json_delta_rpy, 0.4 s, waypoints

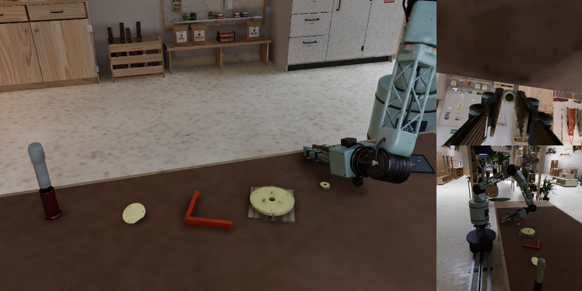R 603 -403 42, -74 -57 -36, 61 -79 1, 25. Base. Camera 1828 -430 736, -84 -21 -49, -24 97 0

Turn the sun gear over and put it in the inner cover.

{"arm": {"position": {"x": 75.3, "y": -28.8, "z": 32.2}, "rotation": {"roll": 6.2, "pitch": -22.9, "yaw": -15.0}, "grip": 0.11}}
